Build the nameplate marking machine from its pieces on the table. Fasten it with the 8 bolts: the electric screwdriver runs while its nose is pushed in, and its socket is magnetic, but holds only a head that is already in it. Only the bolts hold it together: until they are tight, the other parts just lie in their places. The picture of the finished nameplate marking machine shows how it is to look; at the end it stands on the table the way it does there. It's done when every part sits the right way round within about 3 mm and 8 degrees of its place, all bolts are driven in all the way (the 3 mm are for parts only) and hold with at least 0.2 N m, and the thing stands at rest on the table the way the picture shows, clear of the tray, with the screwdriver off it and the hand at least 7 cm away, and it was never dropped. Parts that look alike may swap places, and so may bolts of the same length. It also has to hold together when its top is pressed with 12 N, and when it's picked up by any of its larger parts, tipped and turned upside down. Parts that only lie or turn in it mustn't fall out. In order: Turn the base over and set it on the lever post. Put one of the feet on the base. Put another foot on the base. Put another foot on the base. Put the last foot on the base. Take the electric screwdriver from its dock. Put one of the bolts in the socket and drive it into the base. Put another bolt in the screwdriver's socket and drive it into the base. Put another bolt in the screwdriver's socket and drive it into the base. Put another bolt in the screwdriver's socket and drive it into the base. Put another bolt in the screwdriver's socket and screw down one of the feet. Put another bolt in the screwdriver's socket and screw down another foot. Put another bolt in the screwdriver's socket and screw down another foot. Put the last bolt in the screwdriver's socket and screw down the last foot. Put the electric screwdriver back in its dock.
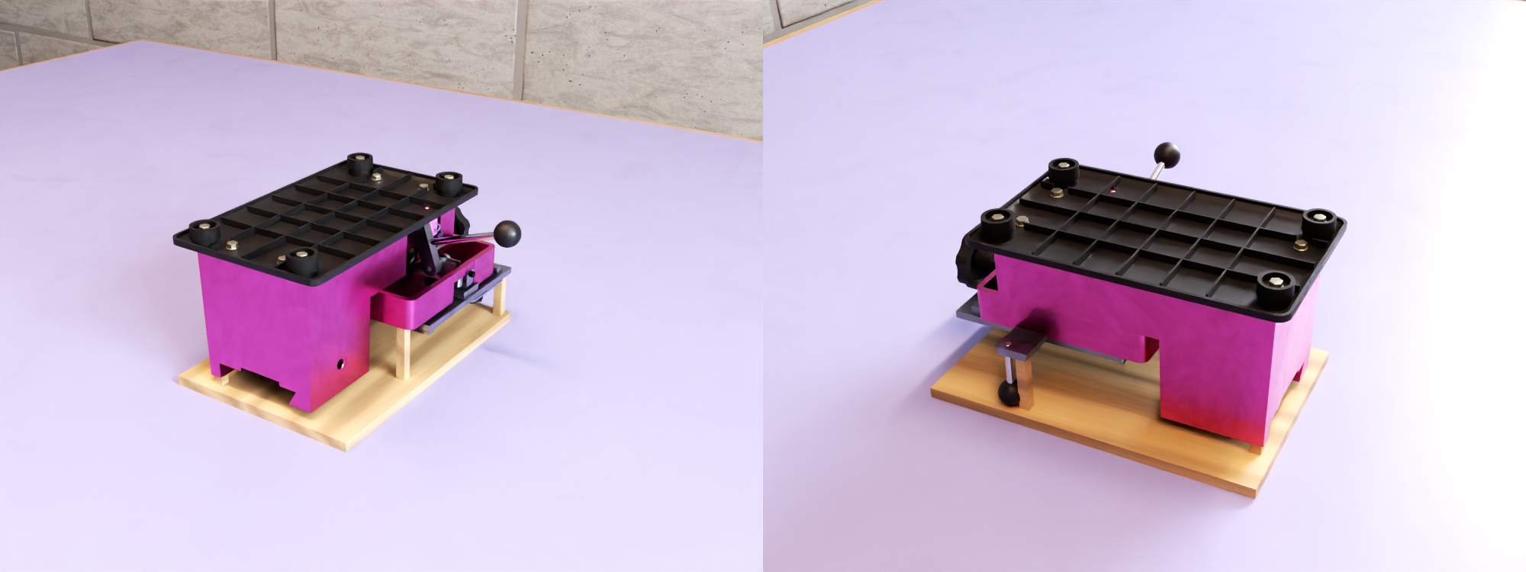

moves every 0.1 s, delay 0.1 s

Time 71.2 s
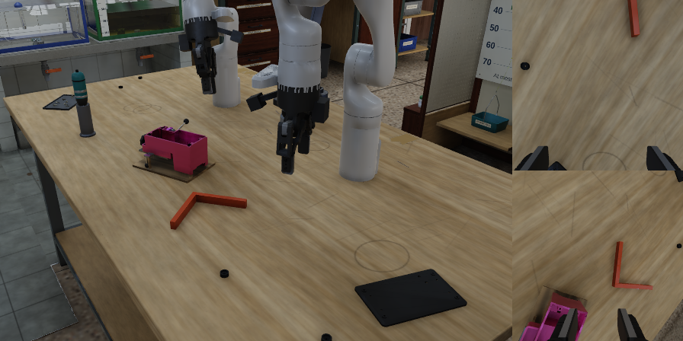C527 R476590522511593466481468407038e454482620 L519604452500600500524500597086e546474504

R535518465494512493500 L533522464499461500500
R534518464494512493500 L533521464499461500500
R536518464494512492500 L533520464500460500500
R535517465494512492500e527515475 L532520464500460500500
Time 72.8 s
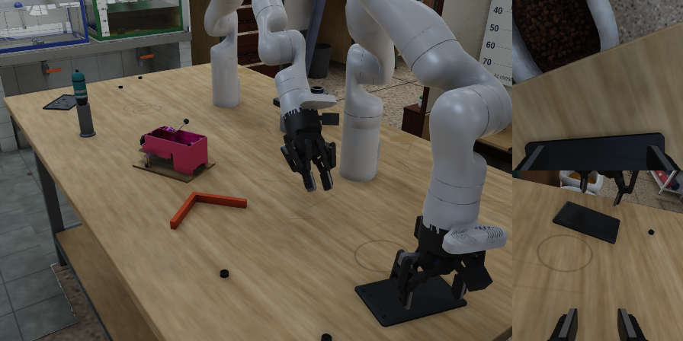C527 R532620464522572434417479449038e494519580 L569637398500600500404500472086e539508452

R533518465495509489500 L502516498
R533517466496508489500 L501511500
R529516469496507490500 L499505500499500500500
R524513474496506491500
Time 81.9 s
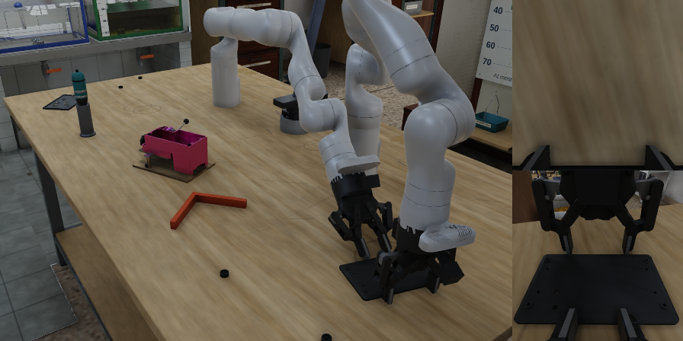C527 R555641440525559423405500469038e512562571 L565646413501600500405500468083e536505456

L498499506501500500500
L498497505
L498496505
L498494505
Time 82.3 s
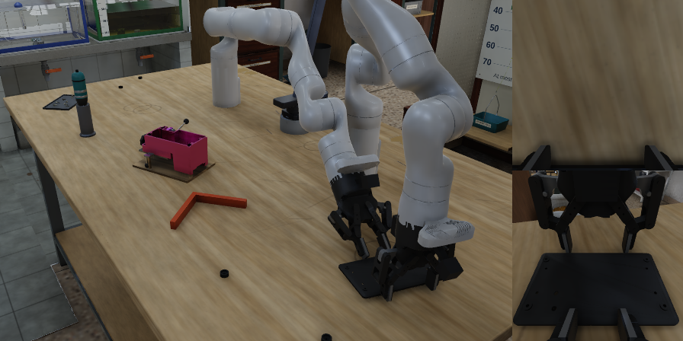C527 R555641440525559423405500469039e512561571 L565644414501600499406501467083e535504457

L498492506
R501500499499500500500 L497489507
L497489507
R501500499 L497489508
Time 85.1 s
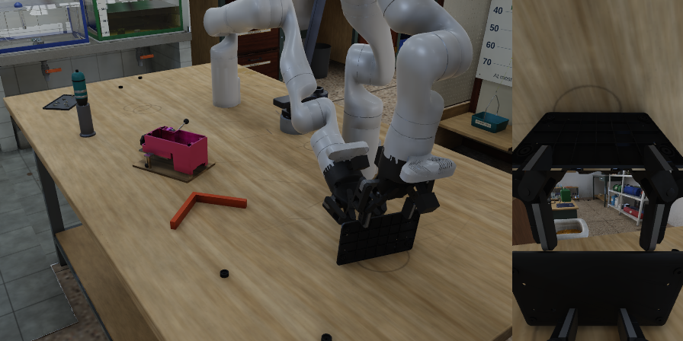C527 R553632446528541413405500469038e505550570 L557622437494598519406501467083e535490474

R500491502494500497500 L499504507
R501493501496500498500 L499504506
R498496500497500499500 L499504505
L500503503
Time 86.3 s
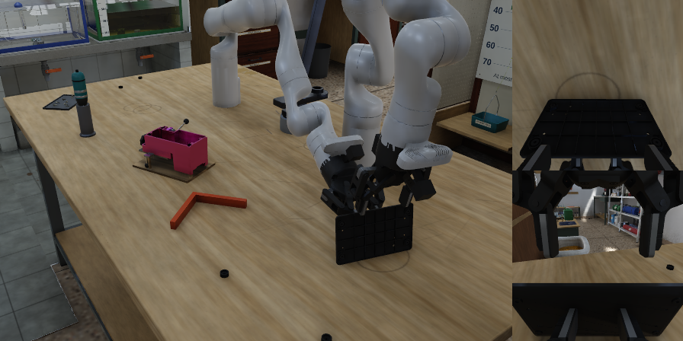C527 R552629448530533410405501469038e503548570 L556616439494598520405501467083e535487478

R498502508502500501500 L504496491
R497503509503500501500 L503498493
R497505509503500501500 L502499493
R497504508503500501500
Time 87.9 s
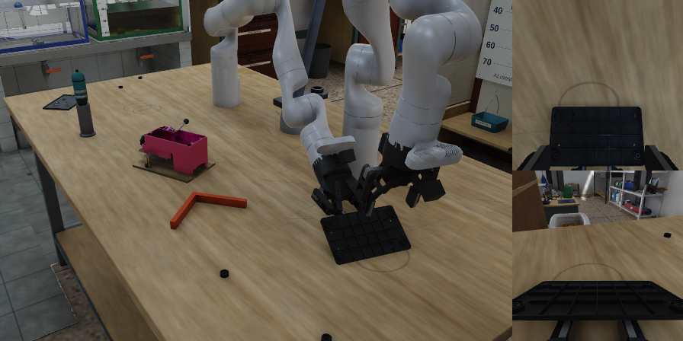C527 R549637459528546416405501469038e502541572 L557615435494598520406501467083e536489476

hold
hold
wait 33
L500500500500500500470
L500502501e496501500
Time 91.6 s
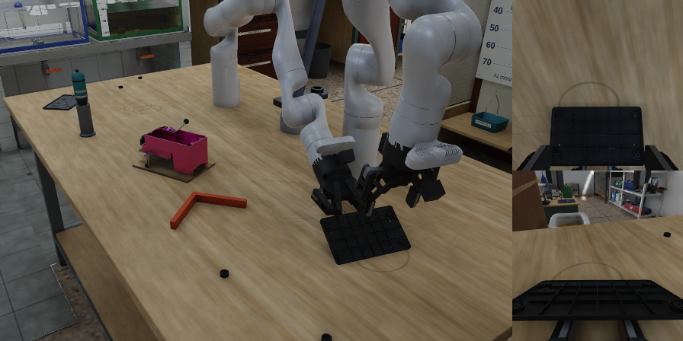C527 R549637459528546416405501469038e502541572 L557615435494598520406501467083e536489476

L499506503
L498515507499500500500
L497523511
L496528513499500499500
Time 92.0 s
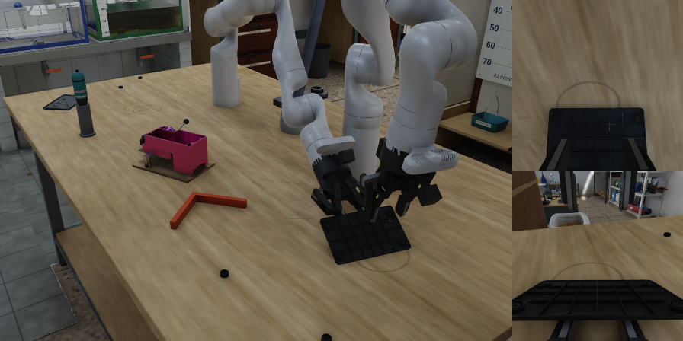C527 R549637459528546416405501469038e502541572 L557619437494598519406501467053e535489475

L497528513498499499500
L496526512
L497523512
L497518510
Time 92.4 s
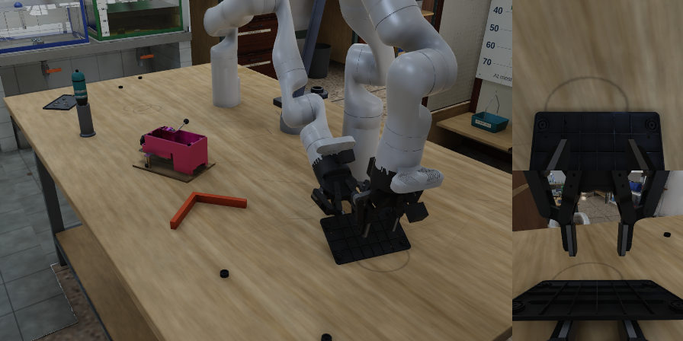C527 R549637459528546416405501469038e502541572 L555632443495598518406501467053e533493471

L498513508
L499507505
L499503502
hold
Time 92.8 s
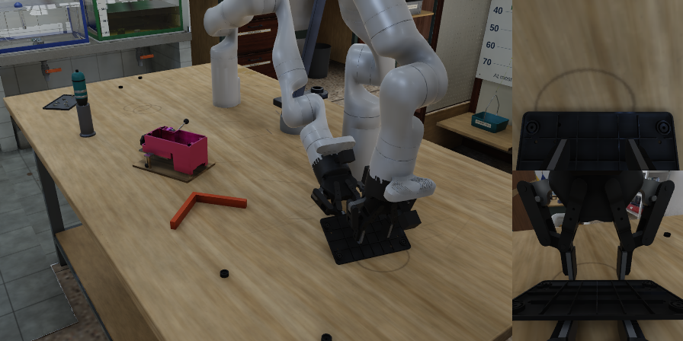C527 R549637459528546416405501469038e502541572 L555636445495598517406501467053e533494470

hold
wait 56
L499502501
L499503502
L499505503
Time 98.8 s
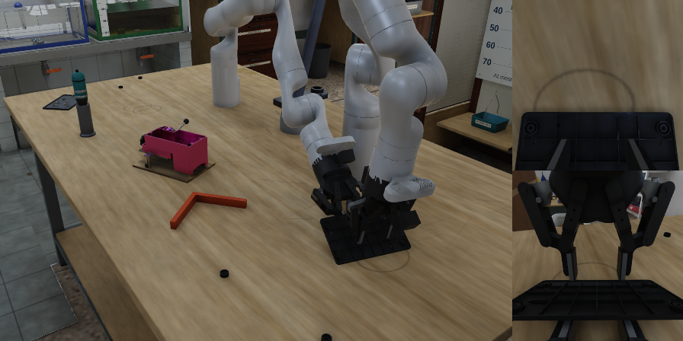C527 R549637459528546416405501469038e502541572 L554636445495598517406501467053e533494470

L499505503
L499505502
L500503501
hold
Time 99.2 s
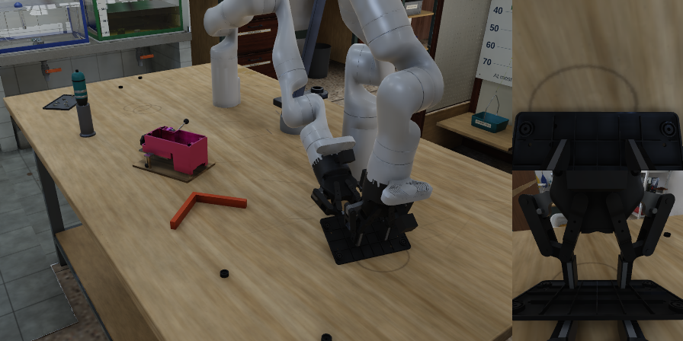C527 R549637459528546416405501469038e502541572 L554638447495598517406501467053e533495469

hold
L499500500
L499500500500500500460
L499500500500500500460
L500500500500500500460
L500500500500500500460
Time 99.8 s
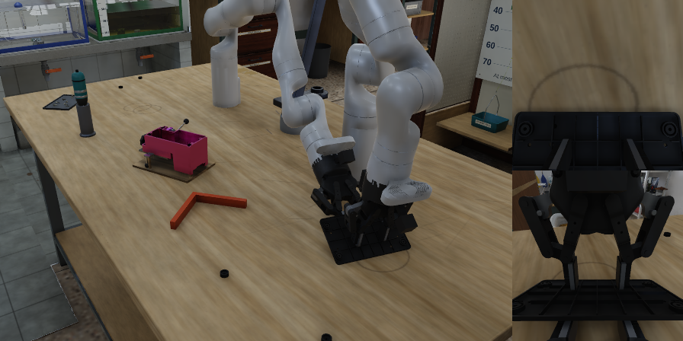C527 R549637459528546416405500469038e503542572 L554638447495598517406501467045e532495469

L500501500500500500490
L500501500500500500490
L500501500500500500490
hold
R501499499500500500500
hold
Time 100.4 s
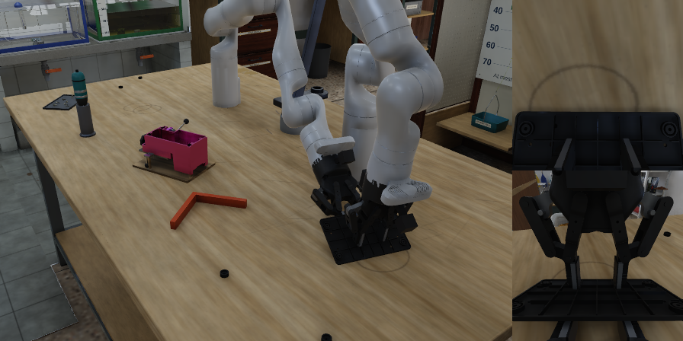C527 R549637459528546416405500469038e503542572 L554638447495598518406501467044e532495469

hold
R500499500
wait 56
R500499501500500500500
R499498503
R498496506501500500500
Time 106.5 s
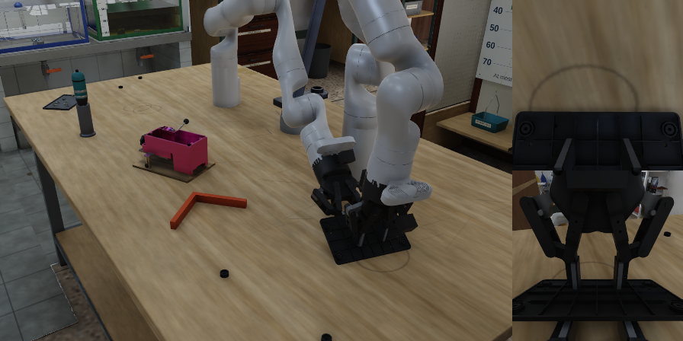C527 R549637459528547416405500469038e503541572 L554638447495598518406501467044e532495469

R496495509502500501500 L500500500
R493494513502500501500 L500497500
R491494516503500501500 L500493500
R486495518504500501500 L499485500500501500500
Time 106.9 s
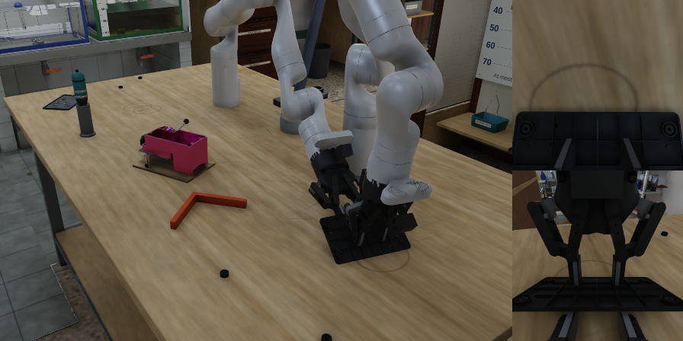C527 R547634464528548417405500468038e501534574 L554638447495598518406501467044e532494470

R484493518504501502500 L499479501500502500500
R480491518504501502500 L495478505500506501500
R478491519504501502500 L490482509500511501500
R471491518504502502500 L483484514500517502500
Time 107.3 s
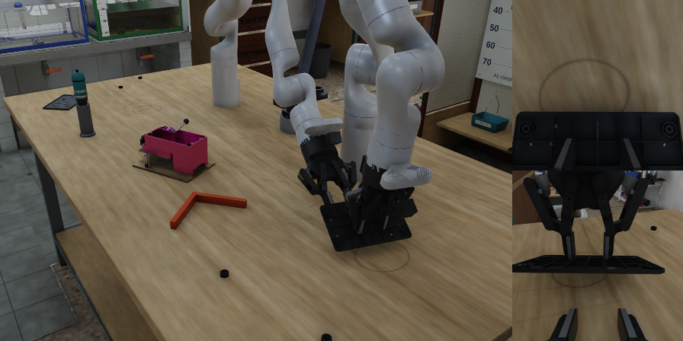C527 R540631472526554420405500469038e497524578 L552629448495598517404500473044e533488478

R470490517504502502500 L478484518500522503500
R467490517505503503500 L472483525500529504500
R463491518505504503500 L468482529500534504500
R460489518505504503500 L465482531500536504500e502484538
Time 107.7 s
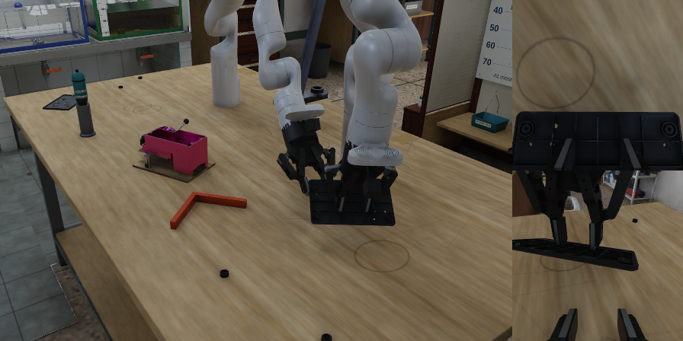C527 R526626479521559422404498473038e491514583 L542622457497598518401495509044e535481492

R457488518505505503500 L464483531500537505500
R452487519505506502500 L464484531501537506500
R449488521506506502500 L465484532501537506500
R444488521506507503500 L465485532501537505500
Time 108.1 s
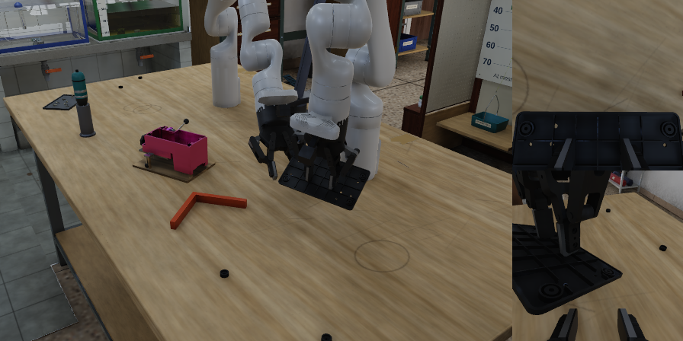C527 R507621487513565425402496480038e483503591 L527615470500598519421488560044e538476505

R444487521506507503500 L465486531502537506500
R439488523506509502500 L464488531503537506500
R433487523507510502500 L465490531503537506500
R432487525507510502500 L464492532503537506500
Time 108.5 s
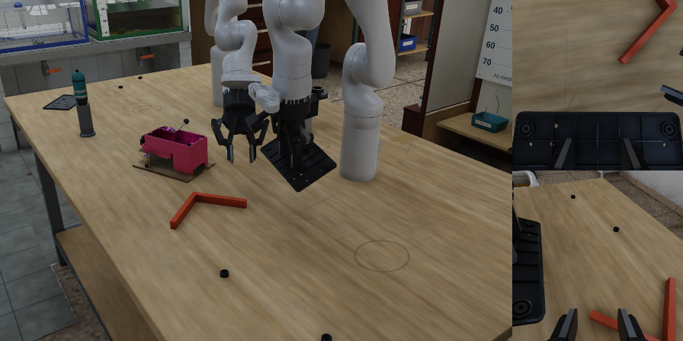C527 R482616497502571430401494492038e475494600 L511609484503598521466482592044e540474512

R431486527507511501500 L464493531503537507500
R428486530508513500500 L465494532503537507500
R427483532508514500500 L465494531504537507500
R426483534508514500500 L464496531504537507500
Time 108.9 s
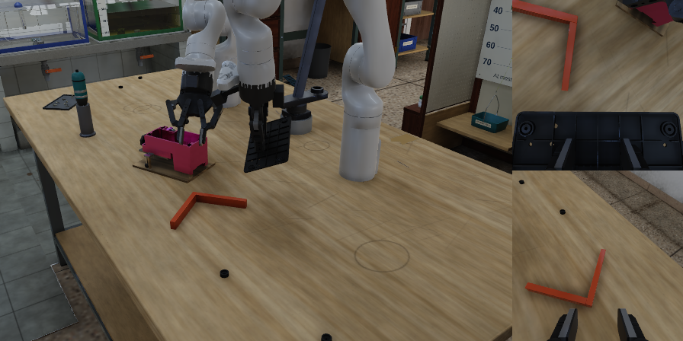C527 R452610509490578439401493508038e467486611 L496606498506597522522477595044e537474513

R425484536508515499500 L465497532505537507500
R425483538509515498500 L465499532505537507500e479506499
R427483540509516497500 L465500531505536507500
R428482542510516496500 L465502531505536507500
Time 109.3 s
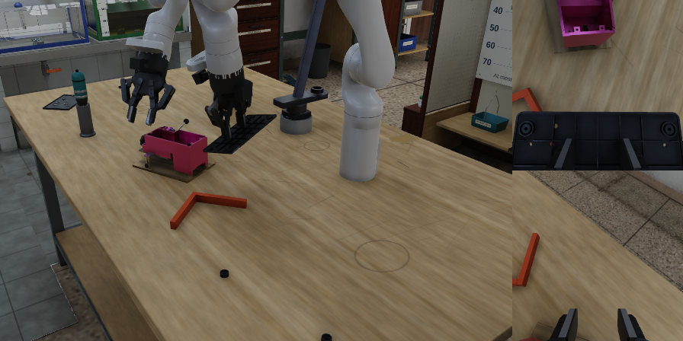C527 R420603526480585452404493528038e460481620 L481605512509597524571477567044e528477513

R430482544510516495500 L464502531506536508500
R434481544510515495500 L465504531506536508500
R441484542510514495500 L465505531506536508500
R452486536509512495500 L465507532506536508500
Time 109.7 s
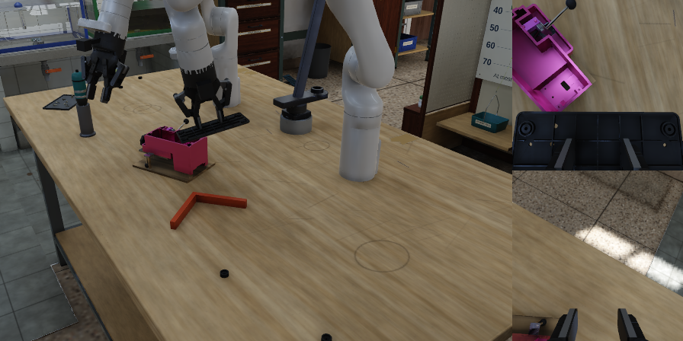C527 R392595545477592469413495548038e453480624 L466607525512596526597483518044e516483510

R462489530508510496500 L466507530506535508500
R474493521506507497500 L470508526506530507500
R483495514504504498500 L474507522505525507500
R492498507502502499500 L481507517504520505500
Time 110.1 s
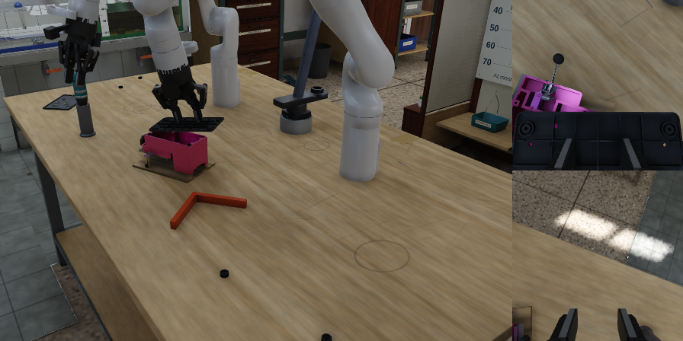C527 R377591557479596481419494559038e448482624 L453610538515595528595494469044e504491508

L486506513503515504500
L492510508502508502500
L495513504501503501500e491506502
L499513501
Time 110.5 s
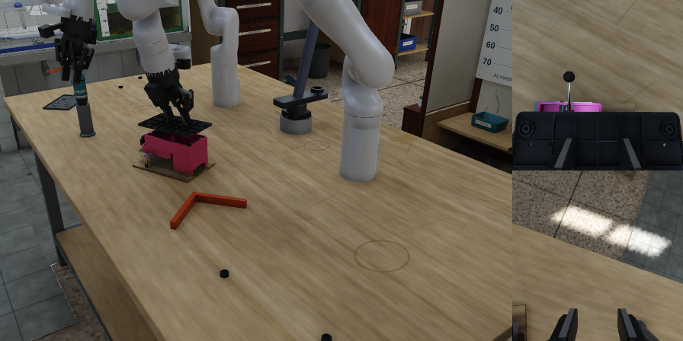C527 R376591558480596482420494560038e447482623 L448613543516594529588500452044e498495508

L500509500
L500505500
hold
hold
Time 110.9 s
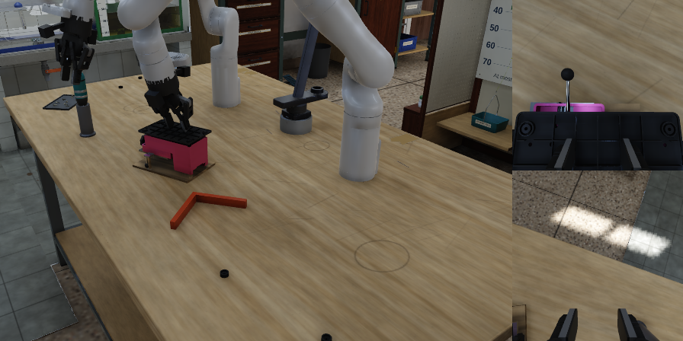C527 R376591558480596482420494560038e447482623 L447617543516594529587500452044e497496508

hold
hold
hold
L500500500500501500500
hold
L500500500
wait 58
R500499502500500500490
R499498505 L500501500501500500500
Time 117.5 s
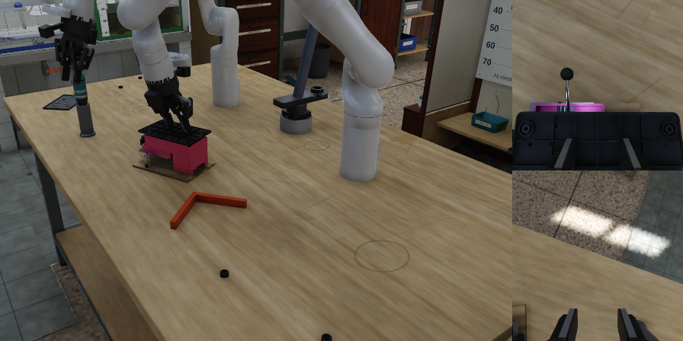C527 R376591558480596482420494560038e447482623 L447617543516594528587500451044e497496508

R498497511501500500500 L500502501
R498495518501500499500 L500503500
R498493527 L500502501
R497492535501500499500 L500502500
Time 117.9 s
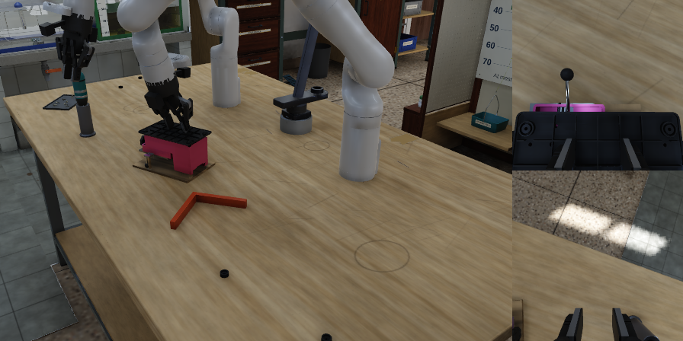C527 R375589564480596483420494560028e448480628 L447617543516594529587500451044e497496507

R497492541502500498500 L500502500
R496492546502500498500 L500502500
R496493548502500498500
R497495549502500497500 L500501500
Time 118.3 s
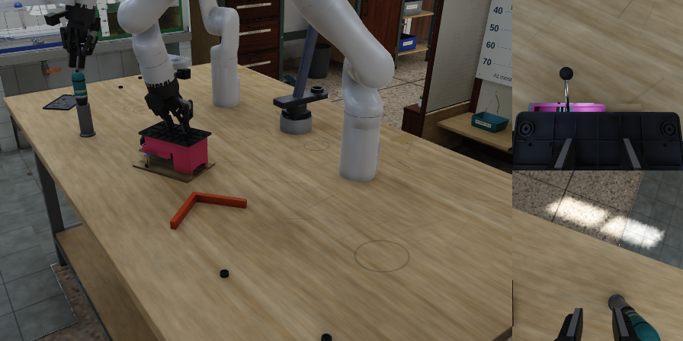C527 R374586582482597485420495559028e450476639 L447618543516594529587500451044e496497507

R496496548502500497500 L499501500
R495498549502500498500
R496501549502500498500
R496502549502501498500
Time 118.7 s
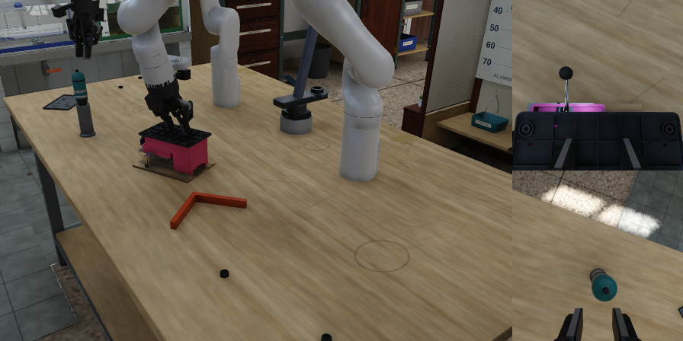C527 R372584603485598487419496559028e451473648 L447619543517594529587500451044e496497507

R496505549502501498500
R496507549502500498500
R496509549502500498500
R496511548502500498500e494501503
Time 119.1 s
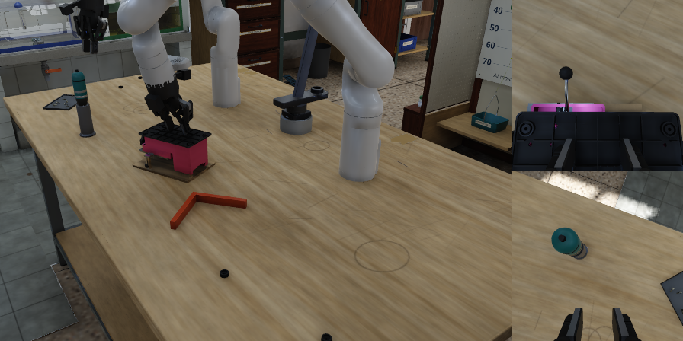C527 R371587624488599490419497559028e450473653 L447619543517594529587500451044e496497507

R495512549502500498500
R495514549503500498500
R496516549503500498500
R496518549502500498500
